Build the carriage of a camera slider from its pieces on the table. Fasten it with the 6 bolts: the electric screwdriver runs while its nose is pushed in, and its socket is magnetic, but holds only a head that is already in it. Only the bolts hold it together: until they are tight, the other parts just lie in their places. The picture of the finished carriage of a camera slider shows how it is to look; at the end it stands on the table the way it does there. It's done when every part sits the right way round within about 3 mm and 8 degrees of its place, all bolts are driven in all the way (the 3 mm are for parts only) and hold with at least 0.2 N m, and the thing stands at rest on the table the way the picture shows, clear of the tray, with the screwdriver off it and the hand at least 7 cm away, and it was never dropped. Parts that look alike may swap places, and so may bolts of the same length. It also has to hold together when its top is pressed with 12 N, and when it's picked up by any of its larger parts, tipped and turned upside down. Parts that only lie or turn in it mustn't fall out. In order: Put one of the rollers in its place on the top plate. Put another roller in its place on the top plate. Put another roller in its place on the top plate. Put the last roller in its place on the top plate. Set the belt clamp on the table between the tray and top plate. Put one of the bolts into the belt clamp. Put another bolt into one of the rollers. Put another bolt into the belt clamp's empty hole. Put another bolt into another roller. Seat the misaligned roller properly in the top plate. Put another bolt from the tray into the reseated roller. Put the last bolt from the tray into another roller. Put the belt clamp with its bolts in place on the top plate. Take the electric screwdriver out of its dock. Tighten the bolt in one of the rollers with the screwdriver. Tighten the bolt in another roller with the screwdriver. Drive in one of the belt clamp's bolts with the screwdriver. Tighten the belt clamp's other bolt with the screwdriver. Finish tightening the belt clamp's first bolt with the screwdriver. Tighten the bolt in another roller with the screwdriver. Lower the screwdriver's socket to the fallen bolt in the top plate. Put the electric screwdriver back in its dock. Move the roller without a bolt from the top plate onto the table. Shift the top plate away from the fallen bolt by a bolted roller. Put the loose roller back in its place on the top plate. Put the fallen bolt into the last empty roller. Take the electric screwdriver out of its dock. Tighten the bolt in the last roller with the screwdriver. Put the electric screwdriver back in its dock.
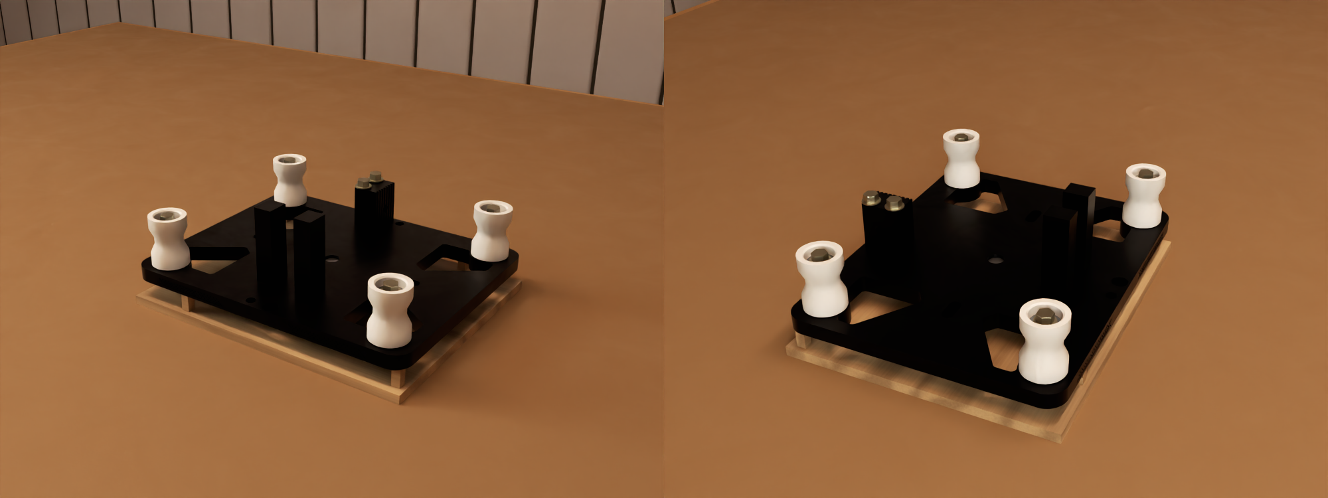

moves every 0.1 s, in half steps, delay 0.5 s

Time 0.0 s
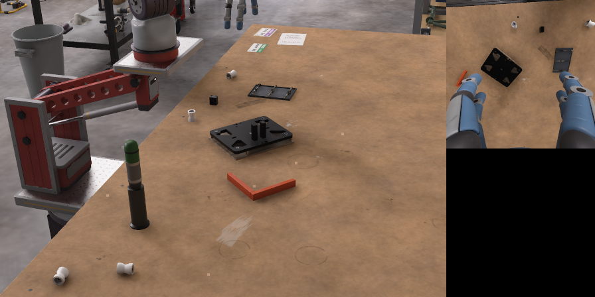C528 R507650737500600500533500594126t518426647i518574647m482574647r482426647e451558807

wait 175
Rt500501500i500499500m500499500r500501500
R500506513t500504500i500496500m500496500r500504500
R501512527t500508500i500492500m500492500r500508500
R501522548499498503500t500510500i500490500m500490500r500510500
R502532567498494507500t500510500i500490500m500490500r500510500
R502544582496488514500t500508500i500490500m500490500r500510500
R502552588496482518500t500506500i500489500m500489500r500511500
R504556594494478521500t500505500i500489500m500489500r500511500
R505556597495478523500t500506500i500489500m500489500r500511500
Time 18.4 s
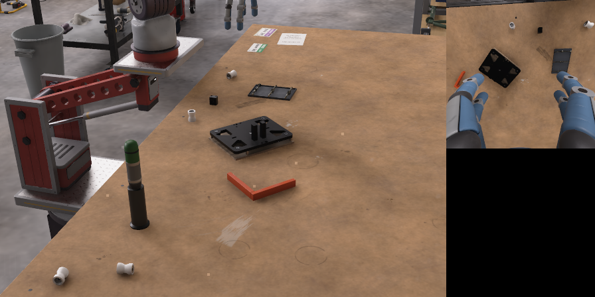C528 R508652742500600499533501594116t518434647i518566647m482566647r482434647e450557809

R510554598495478523500t500507500i500489500m500489500r500511500
R510552598495478523500t500508500i500489500m500489500r500511500
R510550598493478523500t500508500i500489500m500489500r500511500
R512550597493478523500t500508500i500489500m500489500r500511500
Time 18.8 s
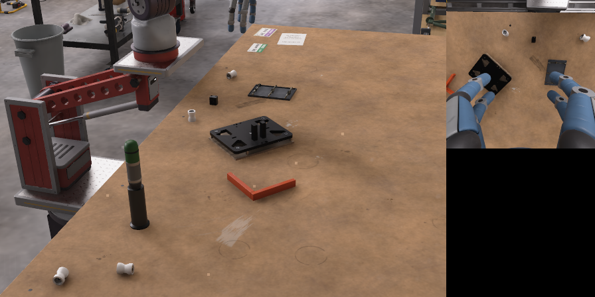C528 R508662760488599495522507597094t518443647i518553647m482553647r482447647e450556815

R512552599495478523500t500508500i500488500m500488500r500512500
R510552600496480525500t500509500i500489500m500489500r500511500
R509554601496480525500t500509500i500495500m500495500r500505500
R510556598495478523500t500510500i500496500m500496500r500504500
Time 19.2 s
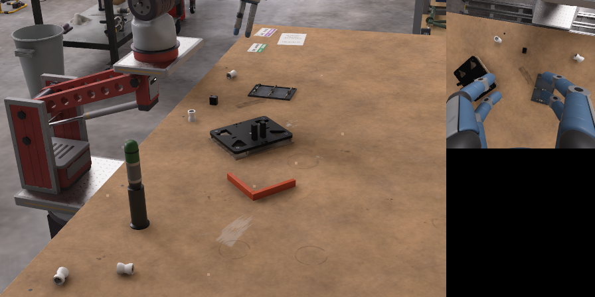C528 R509673780473595487504515599072t518452647i518541647m482541647r482459647e457557819

R507552597495478523500t500511500
R507550595495478523500t500505499i500490498m500490498r500510498
R507552597495480523500t500513496i500478493m500478493r500522493
R510552598495480523500t500502500i500501500m500501500r500499500
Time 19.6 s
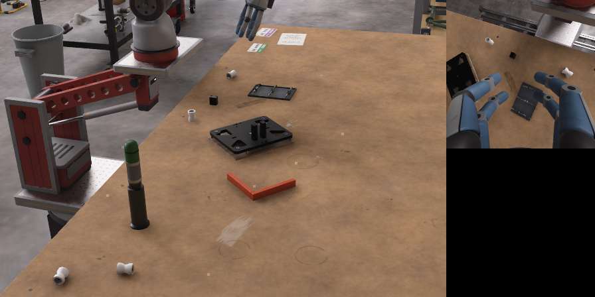C528 R511684800460589477486518597050t518463647i518529647m482529647r482471647e471561825

R509556596495480523500i500507501m500507501r500493501
R507560595496480520500
R503562583497484516500
R500558570498490511500
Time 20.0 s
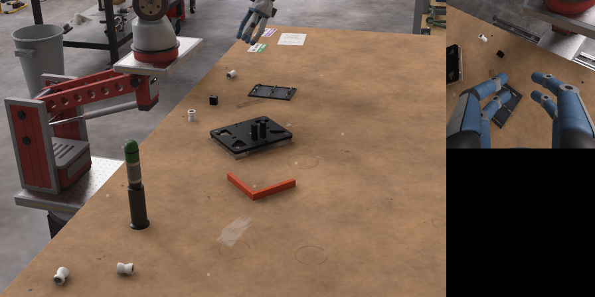C528 R512694820450580466468519593031t518473646i518520645m482520645r482480645e487569836

R498556545500496506500
R498552524
R499534509
R499514504
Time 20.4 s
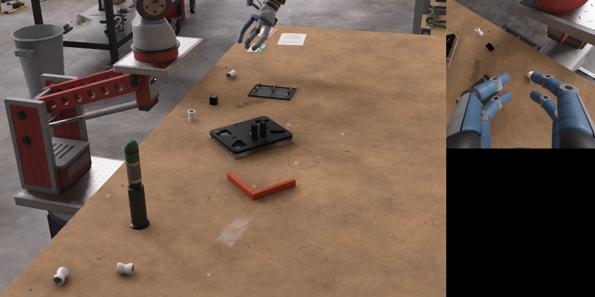C528 R513706839445570456452517586036t518474647i518526646m482526646r482474646e501582852

R500502500
R499500498500500500500
hold
R500500500
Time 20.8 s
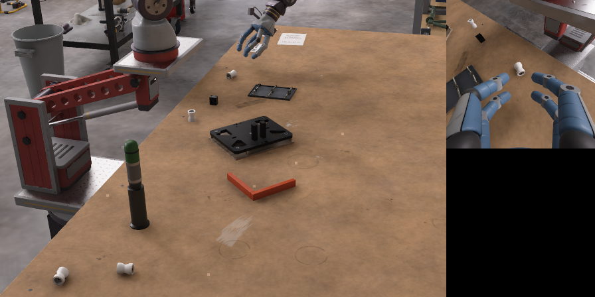C528 R513716846443568454450516585037t518474647i518526646m482526646r482474646e507590858

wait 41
B500501500
B500507500
B500518500
B499533500
B498546500
B499555500
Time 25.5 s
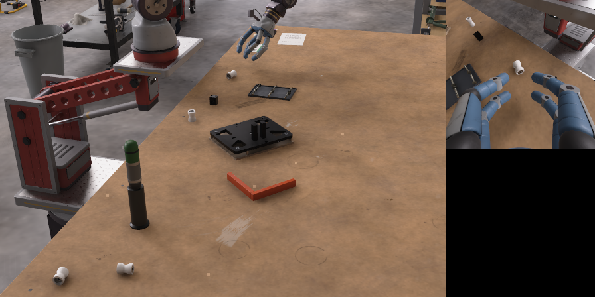C528 R513717846443569454450516585037t518474647i518526646m482526646r482474646e507590859

B499562500
B498565500
B498566500
B499563500
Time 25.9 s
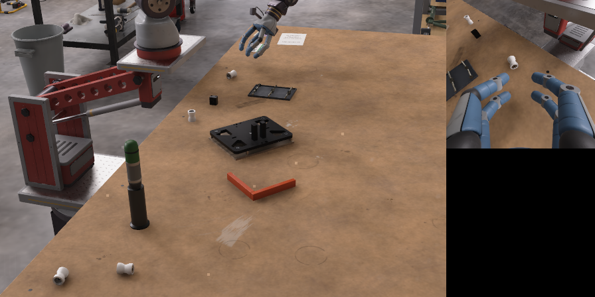C528 R516717857443569455450515585037t518474647i518526646m482526646r482474646e511590870

B499557500
B499548500
B499536500
B499523500
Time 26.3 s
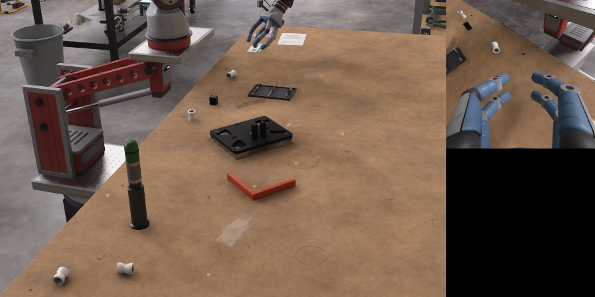C528 R525717882443569454450516585037t518474647i518526646m482526646r482474646e519590895

B500510500
hold
hold
hold
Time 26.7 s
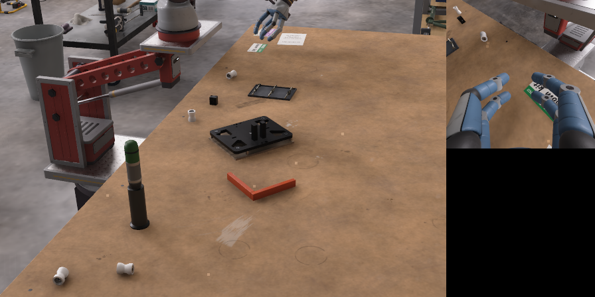C528 R531717902443569454450516585037t518474647i518526646m482526646r482474646e525590915

hold
hold
hold
hold
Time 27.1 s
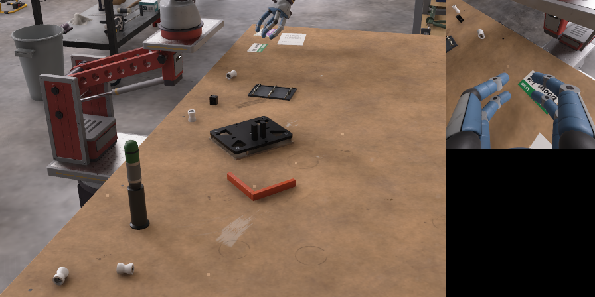C528 R532717904443569454450516585037t518474647i518526646m482526646r482474646e526590917

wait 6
R495494491
R490486478500502500500
R483484461503514501500
R480486452504528501500
R481490451507536502500
R482494460507538502500
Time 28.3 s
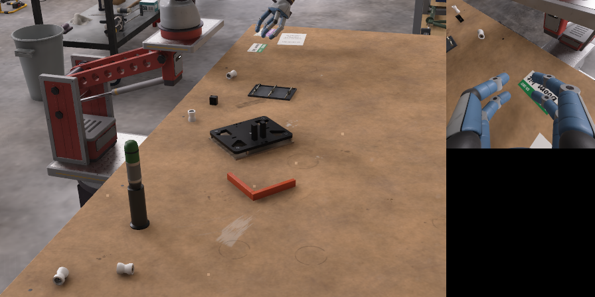C528 R532716903443569454450516585037t518474647i518526646m482526646r482474646e526590917

R484498465507538502500
R487500468507538502500
R487500468507538502500
R487500467507538502500
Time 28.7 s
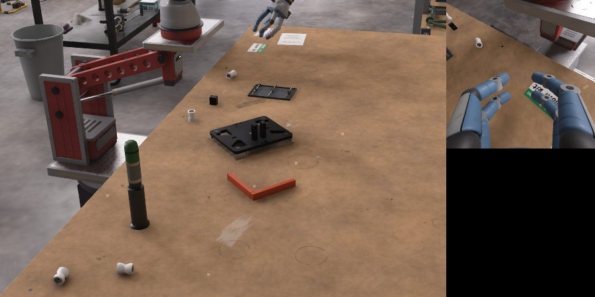C528 R528713895436570466465513593037t518474647i518526646m482526646r482474646e525586906

R485500467507538502500
R485502469508538504500
R486500471507538502500
R486500471507540502500
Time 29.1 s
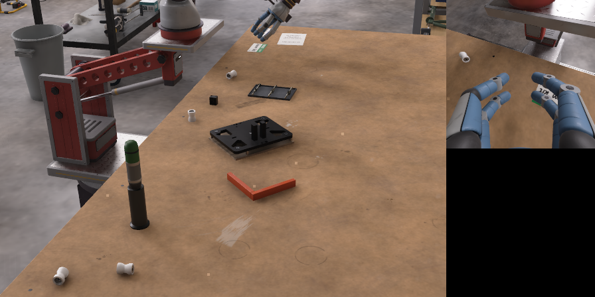C528 R525713889429570489491507599037t518474647i518526646m482526646r482474646e527585893

R485498469507540502500
R485500467507538502500
R485500467507538502500
R485502467507538502500
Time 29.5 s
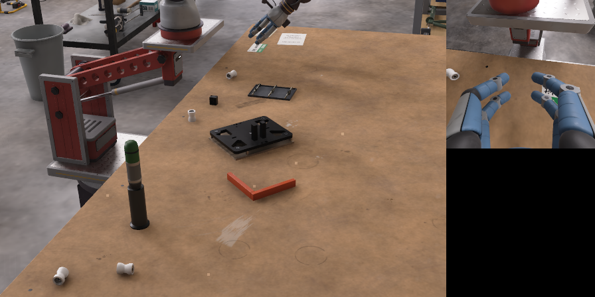C528 R522713883428569512519502598037t518474647i518526646m482526646r482474646e526585880

R485502467507538502500
R483502468507538502500
R485500467508538504500
R485500469508538504500
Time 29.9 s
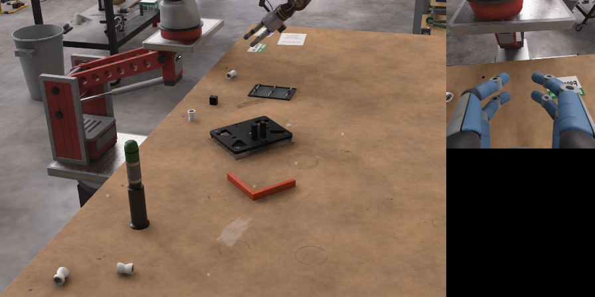C528 R519713877434567535545498589037t518474647i518526646m482526646r482474646e523585866

R485500467505538503500
R481500468505538503500
R481500468507538502500
R483502468507538502500
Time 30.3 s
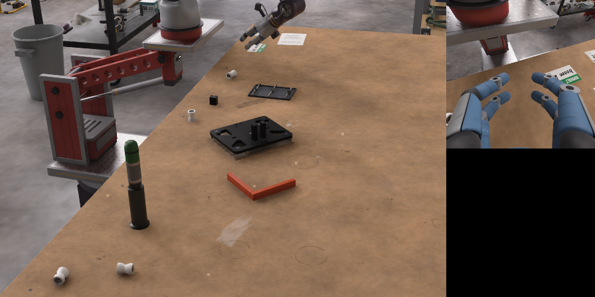C528 R516713871445563555568495573037t518474647i518526646m482526646r482474646e519586853

R485502467507540502500
R483500470507540502500
R483500468507538502500
R483500468507538502500
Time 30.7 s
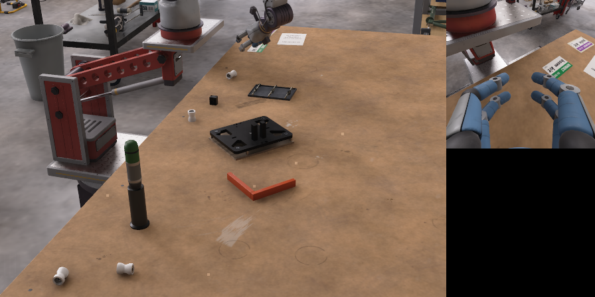C528 R513713865462559571585493552037t518474647i518526646m482526646r482474646e511587840

R485500467507538502500
R483498468507538502500
R483500470507538502500
R482502470507538502500
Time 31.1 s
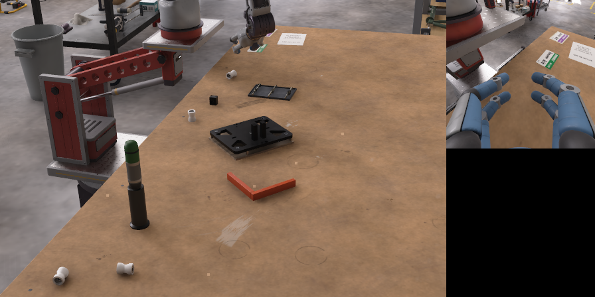C528 R510713859483555582596493525037t518474647i518526646m482526646r482474646e502589829

R483502470505538503500
R482502466505538503500
R482504466507538502500
R483504468507538502500
